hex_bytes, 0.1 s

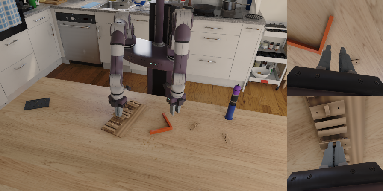R -144 820 969, 0 100 0, 87 0 -49, 7. L 173 793 954, -1 100 6, 89 -2 46, 24. Base. Camera 876, 0 58 81, 100 0 0

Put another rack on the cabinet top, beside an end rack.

800800800800800800FFF7208B37FF81A7F2719BF9800800800
